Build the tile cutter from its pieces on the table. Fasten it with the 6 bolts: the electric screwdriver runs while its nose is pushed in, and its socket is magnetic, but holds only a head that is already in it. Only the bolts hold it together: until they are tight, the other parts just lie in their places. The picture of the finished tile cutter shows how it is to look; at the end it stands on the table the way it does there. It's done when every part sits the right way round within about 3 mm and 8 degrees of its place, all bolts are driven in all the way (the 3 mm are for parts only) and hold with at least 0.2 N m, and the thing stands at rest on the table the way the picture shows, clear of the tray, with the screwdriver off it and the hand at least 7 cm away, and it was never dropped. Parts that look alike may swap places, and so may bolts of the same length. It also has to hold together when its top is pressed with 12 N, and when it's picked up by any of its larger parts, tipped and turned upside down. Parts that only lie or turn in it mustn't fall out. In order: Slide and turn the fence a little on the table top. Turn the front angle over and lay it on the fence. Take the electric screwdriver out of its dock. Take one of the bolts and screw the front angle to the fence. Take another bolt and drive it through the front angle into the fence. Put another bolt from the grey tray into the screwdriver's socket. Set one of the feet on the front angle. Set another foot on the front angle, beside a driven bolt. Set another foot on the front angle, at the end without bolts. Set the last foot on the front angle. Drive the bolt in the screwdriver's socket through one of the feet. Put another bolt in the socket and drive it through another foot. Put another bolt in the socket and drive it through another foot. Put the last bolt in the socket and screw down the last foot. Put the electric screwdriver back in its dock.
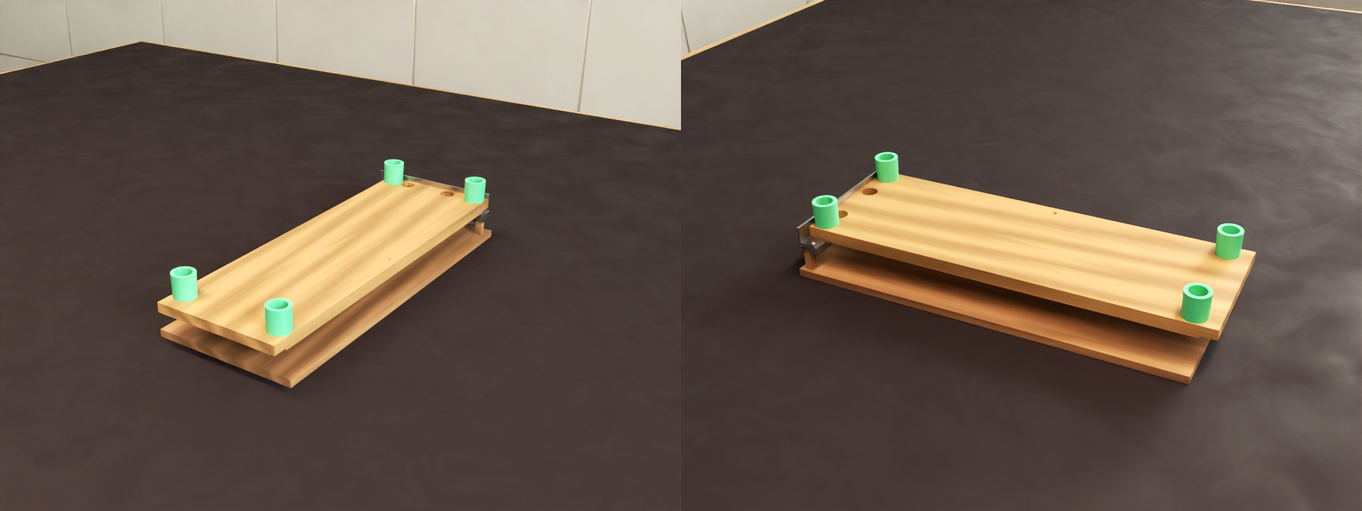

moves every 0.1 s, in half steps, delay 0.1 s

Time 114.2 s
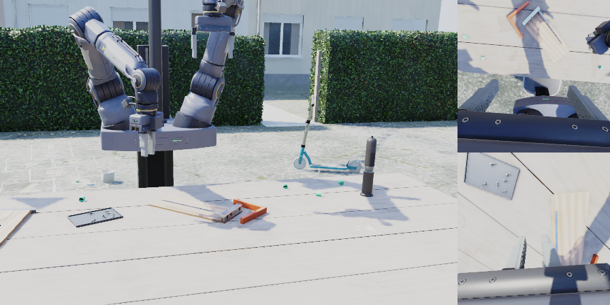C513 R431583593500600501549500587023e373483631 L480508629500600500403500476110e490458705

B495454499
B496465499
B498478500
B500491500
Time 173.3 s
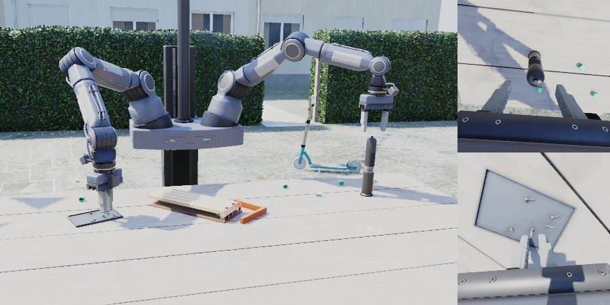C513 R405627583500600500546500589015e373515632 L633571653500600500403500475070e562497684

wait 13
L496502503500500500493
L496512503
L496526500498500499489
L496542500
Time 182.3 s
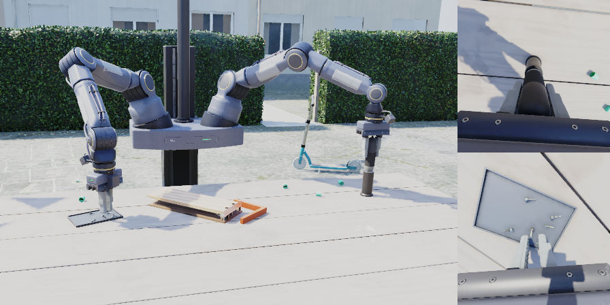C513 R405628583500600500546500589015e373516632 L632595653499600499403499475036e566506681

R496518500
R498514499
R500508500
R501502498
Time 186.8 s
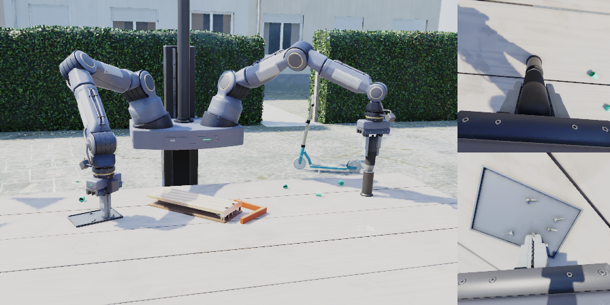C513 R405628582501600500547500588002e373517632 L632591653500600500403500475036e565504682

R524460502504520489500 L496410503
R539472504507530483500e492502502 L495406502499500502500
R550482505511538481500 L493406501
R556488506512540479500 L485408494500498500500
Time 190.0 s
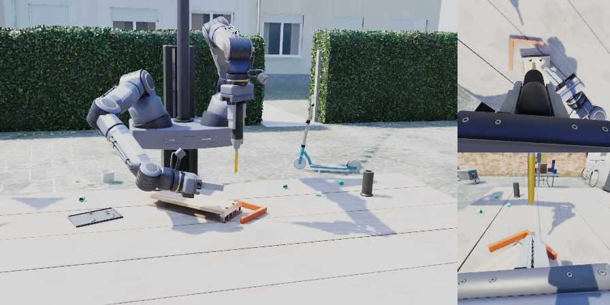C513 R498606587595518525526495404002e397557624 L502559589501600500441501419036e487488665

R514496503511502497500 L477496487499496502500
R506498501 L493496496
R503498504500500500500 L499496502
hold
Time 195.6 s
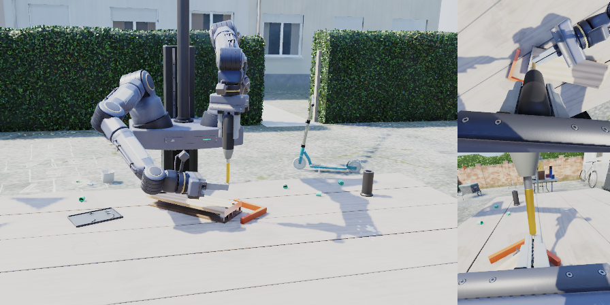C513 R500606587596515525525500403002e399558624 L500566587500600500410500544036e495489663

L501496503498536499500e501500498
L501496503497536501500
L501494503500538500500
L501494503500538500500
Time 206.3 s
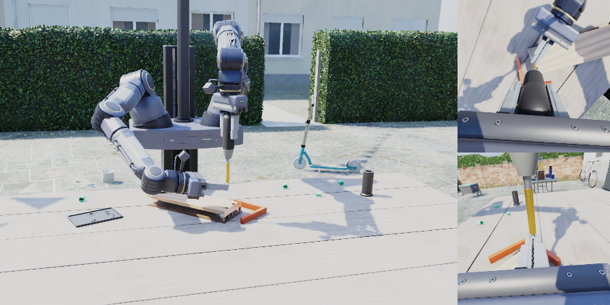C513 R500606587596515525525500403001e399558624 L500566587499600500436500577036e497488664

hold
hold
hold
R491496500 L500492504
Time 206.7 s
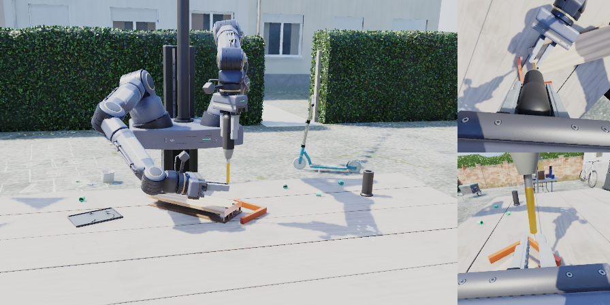C513 R500606587596515525525500403012e399558624 L500566587500600499436500577036e497487664

R479494497 L498488503
R461490492 L501500503
R447488488496500503500 L503520504
R437498490488498509500 L503540504
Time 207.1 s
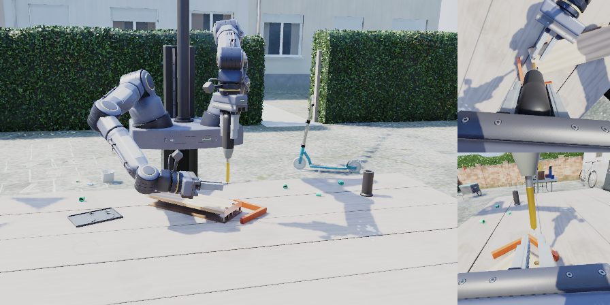C513 R493604585596516525525499403012e394556624 L500568587500600499436500577036e497488664

R429510492480496516500 L499552502
R430514495475494520500 L499550502
R433514497473494524500 L498540503
R435514498473492524500 L500524504500500500500
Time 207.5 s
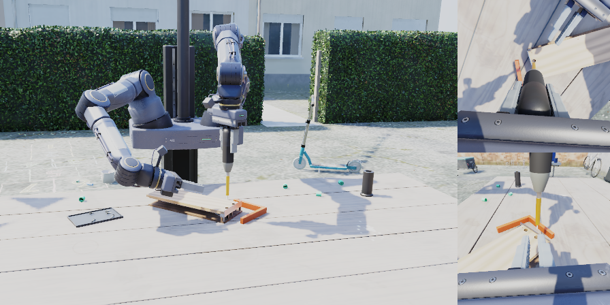C513 R477607584591534523529487405012e385546625 L500579587500600499436500577036e497491661

R432516498472490526500e472458505 L503514504
R436518499475490525500 L503506502
R436518496475490525500
R433518497475488525500
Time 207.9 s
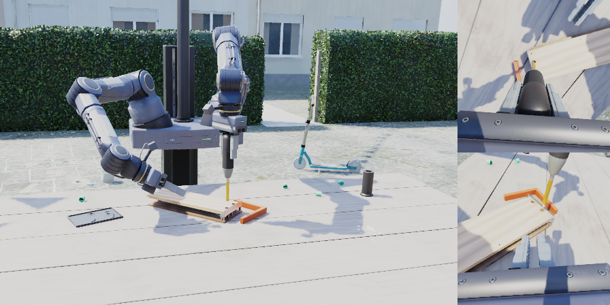C513 R462612583581555521540475412012e379537626 L500582587500600500436500577036e497493660

R433518497475486525500
R432518498476484526500
R435516498478484527500
R433514497479486525500
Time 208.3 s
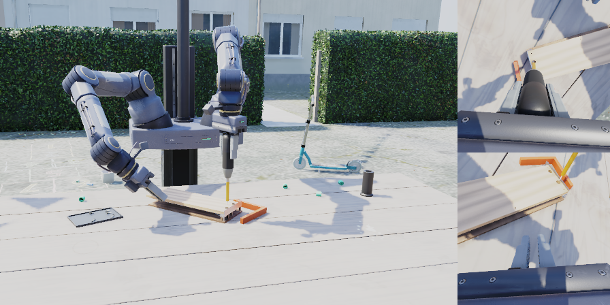C513 R447616582566573518555469422012e377528628 L500582587500600500436500577036e497493660

R431514496479484525500
R428516494478482527500
R432514494480482528500
R436512496483482527500e504478505
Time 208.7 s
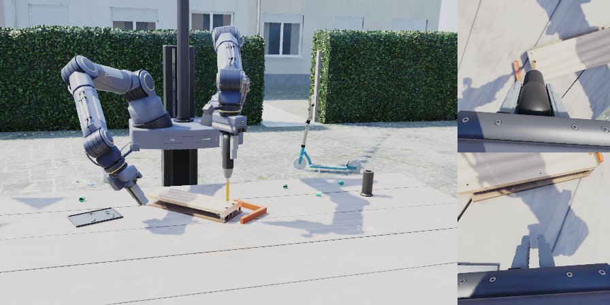C513 R432620581548587512570470435012e376520629 L500582587500600500436500577036e497493660

R436512496483480527500
R436510496484480528500
R431508491484482528500
R430512493487480527500
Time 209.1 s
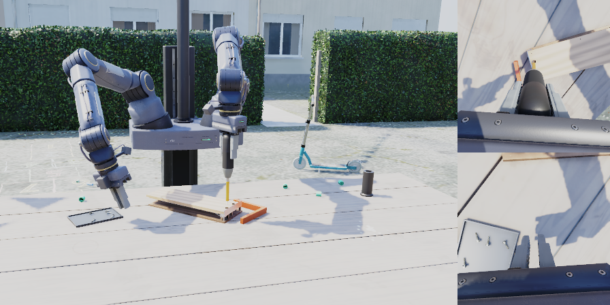C513 R417622579528596507584480449012e377515631 L500581587500600500436500577036e497493660

R430512495488480530500
R434510495489480528500 L501496503
R439508493490480526500
R454506497494486519500
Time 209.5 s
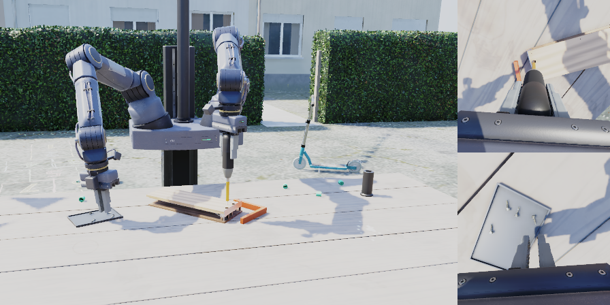C513 R402625578506600502593495464012e380512631 L500581587500600500436500577036e497493660

R471504498495492513500
R484502500
R496498503499498502500
hold
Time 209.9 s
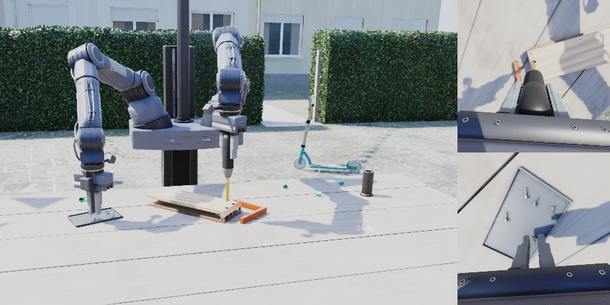C513 R398626578500600500595500468012e381511630 L500581587500600500436500577036e497493660

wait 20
L501498503
L503500504
L503504504
L503508504
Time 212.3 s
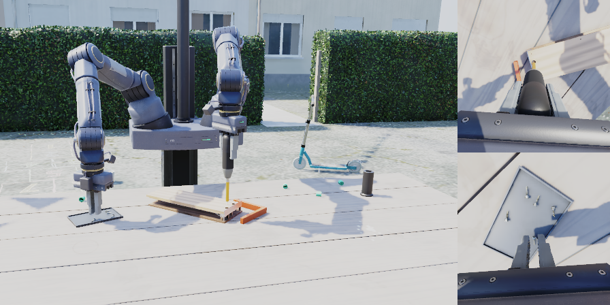C513 R398626578500600500595500468012e381511630 L500582587500600500436500577036e497493660

L501510503
L501508503
L501504503e492508493
L501502503
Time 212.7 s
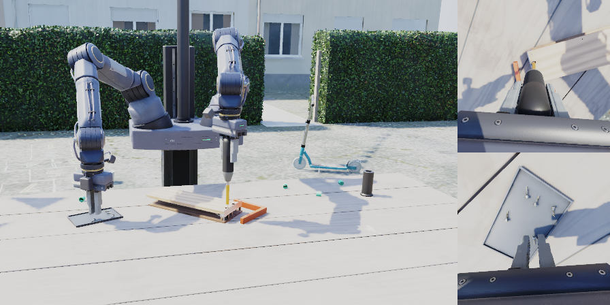C513 R398626578500600500595500468012e381511630 L500585587500600500436500577036e496494659

L500502504
L502502505
L501500503
hold
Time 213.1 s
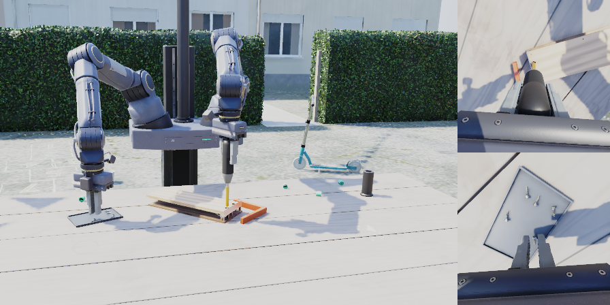C513 R398626578500600500595500468012e381511630 L500586587500600500436500577036e496495659

hold
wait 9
L503502504
L503508504
L501510503
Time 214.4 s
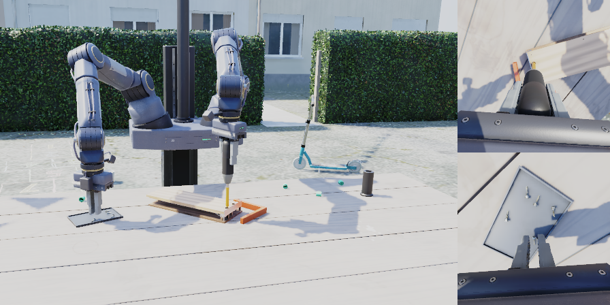C513 R398626578500600500595500468012e381511630 L500587587500600500436500577036e496495659

L501506503
L501504503
L501506503
hold
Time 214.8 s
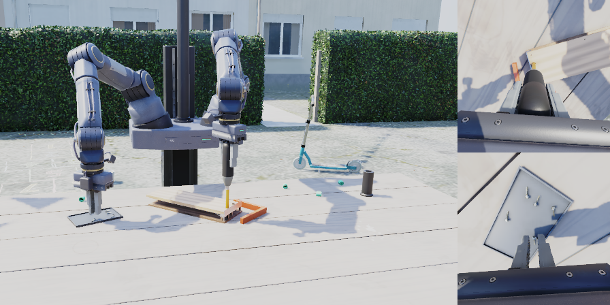C513 R398626578500600500595500468012e381511630 L500588587500600500436500577036e496496658

hold
hold
hold
L503504504e521504496
L503506504
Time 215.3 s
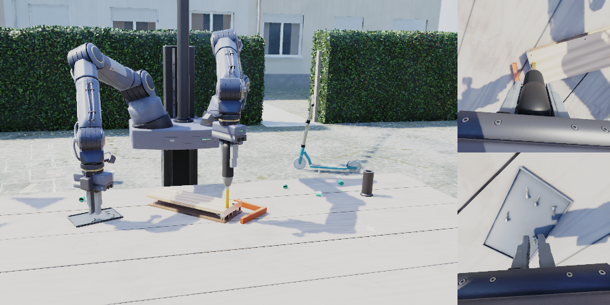C513 R398626578500600500595500468012e381511630 L500588587500600500436500577036e497496658

L503506504
hold
L501508503
hold
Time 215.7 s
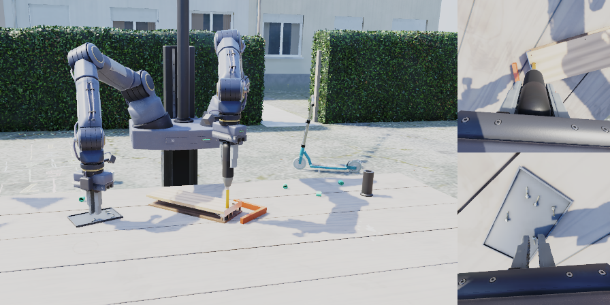C513 R398626578500600500595500468012e381511630 L500589587500600500436500577036e498496658

hold
hold
L501508503
hold
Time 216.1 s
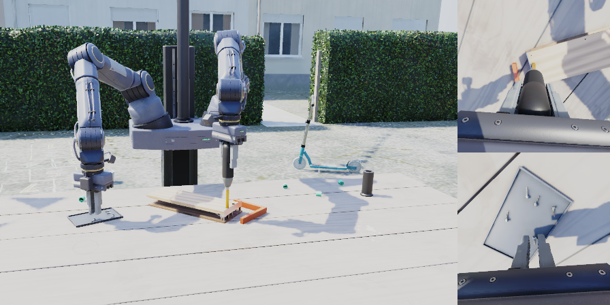C513 R398626578500600500595500468012e381511630 L500589587500600500436500577036e498496658

hold
hold
L503508504
hold
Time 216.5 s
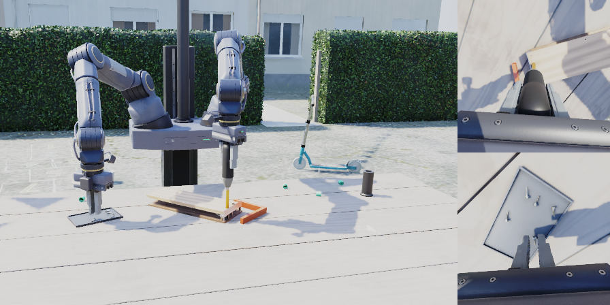C513 R398626578500600500595500468012e381511630 L500589587500600500436500577036e498496658

hold
hold
L501508503
hold
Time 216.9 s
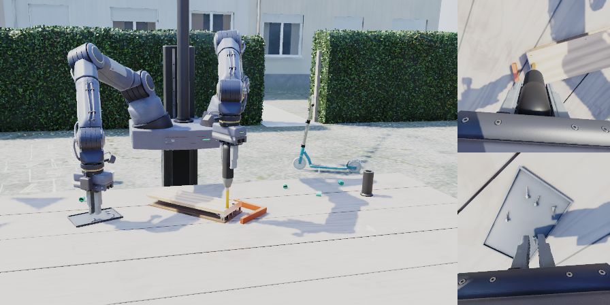C513 R398626578500600500595500468012e381511630 L500589587500600500436500577036e498496658

hold
hold
hold
L503508504
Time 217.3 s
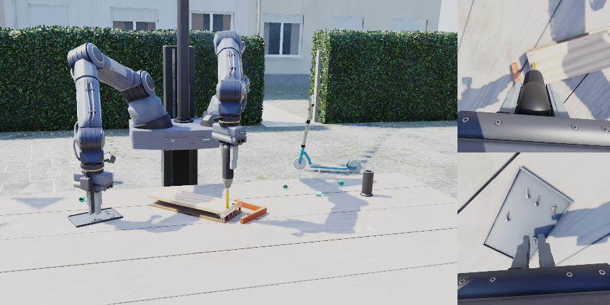C513 R398626578500600500595500468012e381511630 L500589587500600500436500577036e498497658

hold
hold
hold
L501508503
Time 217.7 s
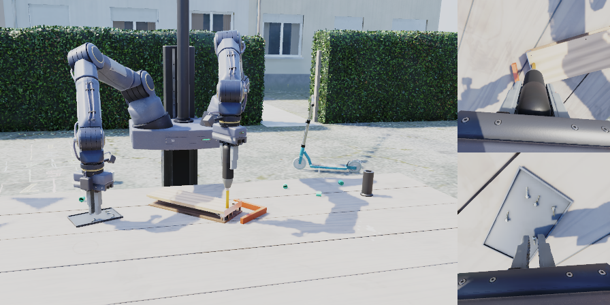C513 R398626578500600500595500468012e381511630 L500590587500600500436500577036e499496658

hold
hold
hold
hold
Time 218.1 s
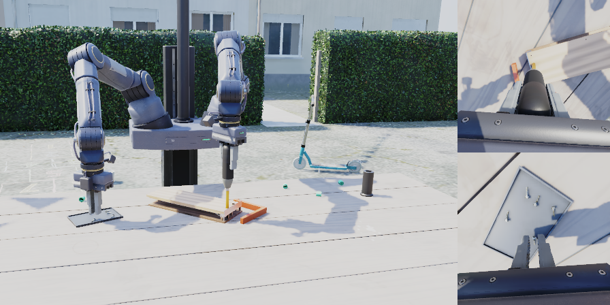C513 R398626578500600500595500468012e381511630 L500590587500600500436500577036e498497658

L501508503
hold
hold
hold
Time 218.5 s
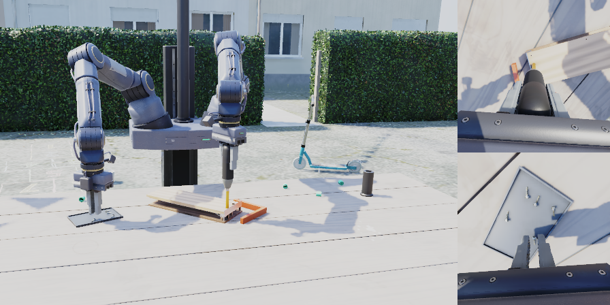C513 R398626578500600500595500468012e381511630 L500590587500600500436500577036e498497658

hold
L503508504
hold
hold
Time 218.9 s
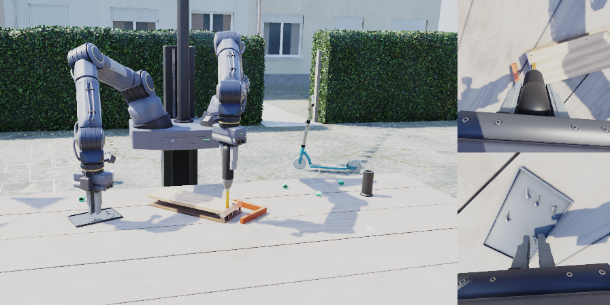C513 R398626578500600500595500468012e381511630 L500590587500600500436500577036e498497658

hold
hold
L501508503
hold
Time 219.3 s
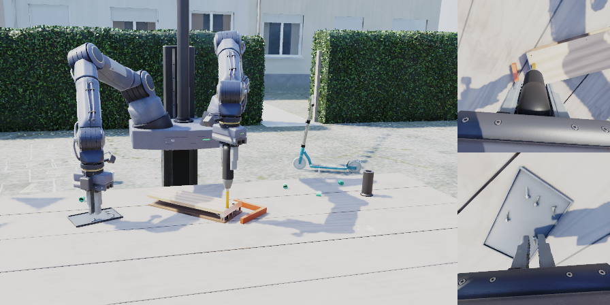C513 R398626578500600500595500468012e381511630 L500590587499600500436500577036e499497658

hold
hold
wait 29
R501500503500496500500
R501504503500488500500
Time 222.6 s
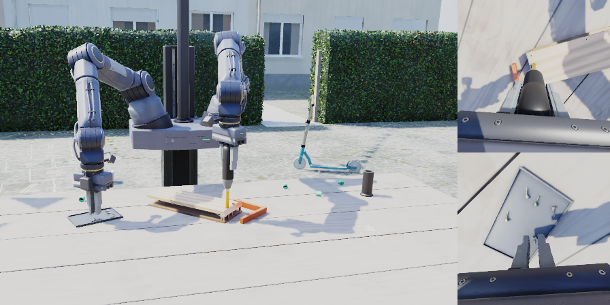C513 R398626578500600500595500469012e381511630 L500590587500600500436500577036e498497658

R501508503500480500500
R503510504499474502500e490516497
R503510504499474502500
R501512503500476500500
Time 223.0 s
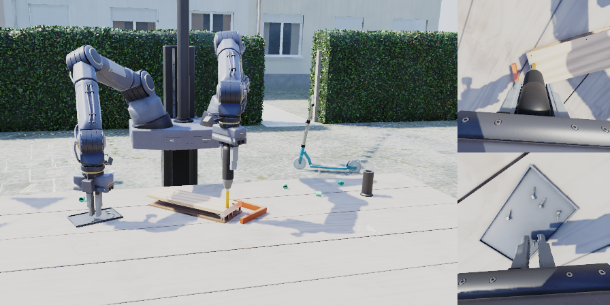C513 R398629578500600500599500486012e379514630 L500590587500600500436500577036e498497658

R501512503500486500500
R501510503500496500500
R501506503
R501504503
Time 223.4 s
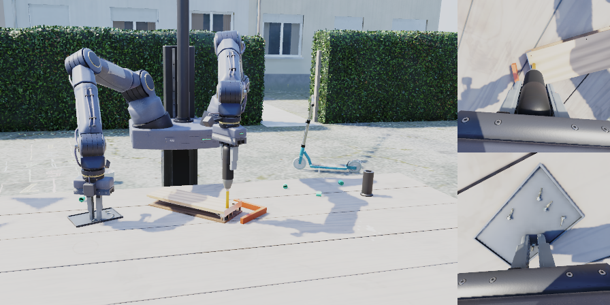C513 R398631578500600500600500493012e379516630 L500590587500600500436500577036e498497658

hold
hold
R502498501500500500488
hold
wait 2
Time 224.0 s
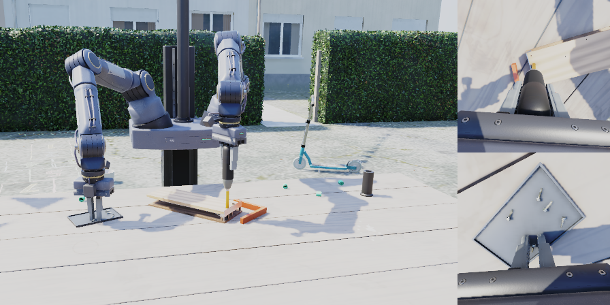C513 R398632578500600500600500493008e379516629 L500590587500600500436500577036e498497658

hold
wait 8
R500496504
R498494508
R497494514
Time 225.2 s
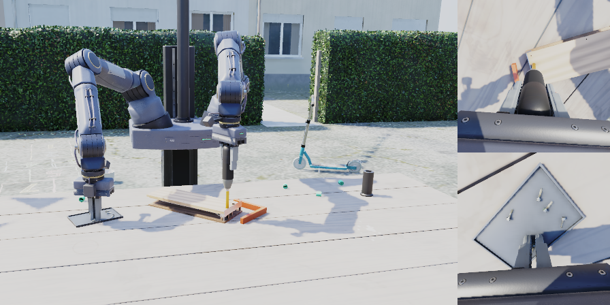C513 R397631579500600500600500493006e379515630 L500590587500600500436500577036e498497658

R495496520
R495498520
R497502514
R499502506500500500515
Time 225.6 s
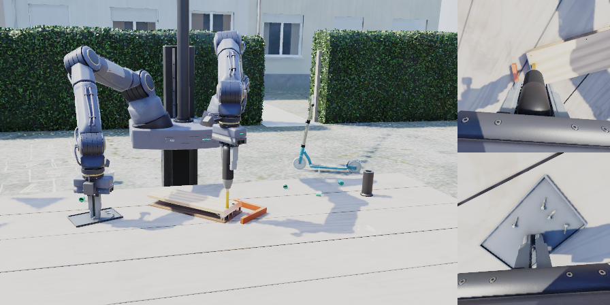C513 R396631582500600500600500493006e378513631 L500590587500600500436500577036e498497658

R500500504500500500506
hold
hold
R502498501
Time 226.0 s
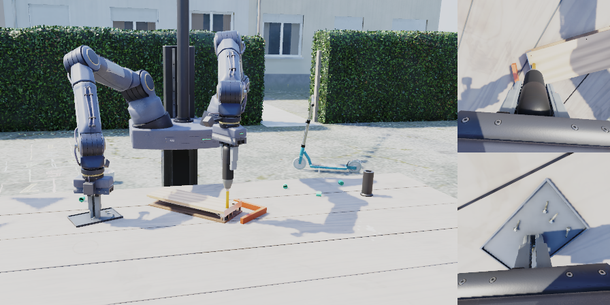C513 R396632583500600500600500493006e378513631 L500590587500600500436500577036e498497658

hold
hold
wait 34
R502494501
R502486501
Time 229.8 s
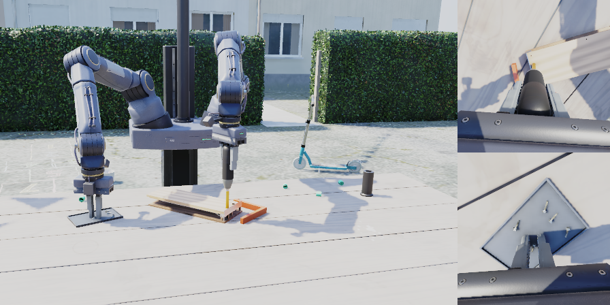C513 R396632582500600500600500493012e378513631 L500590587500600500436500577036e498497658

R501482498500504500500
R498488495500512500500
R499494490500522500503
R498498487500528500500
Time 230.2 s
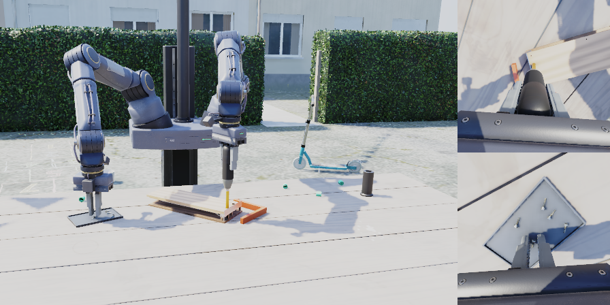C513 R396629581500600500599500486012e378512631 L500590587500600500436500577036e498497658

R498498487499528502500
R496498491499526502495
R498502495500518500500
R499506497500508500500
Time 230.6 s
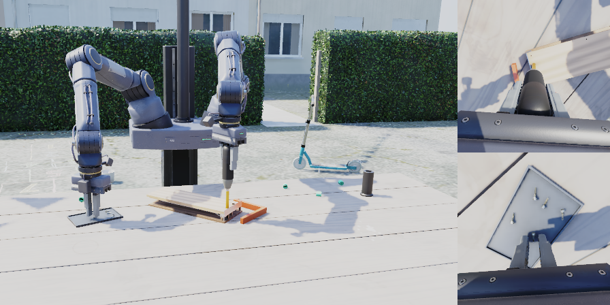C513 R395629579500600500594500467015e380513630 L500590587500600500436500577036e498497658

R500508500500504500505
R502506501
R502504501
R500504500
